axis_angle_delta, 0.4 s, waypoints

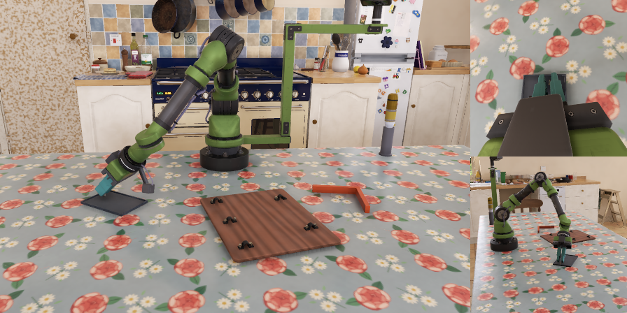R 263 -347 27, -32 -65 -69, -90 44 0, 12. Camera 1259 -83 433, -95 9 -31, 9 100 1

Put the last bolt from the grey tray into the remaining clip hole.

position: 0.1 0.2 -0.4; rotation: -0.90 0.43 0.00 6.8
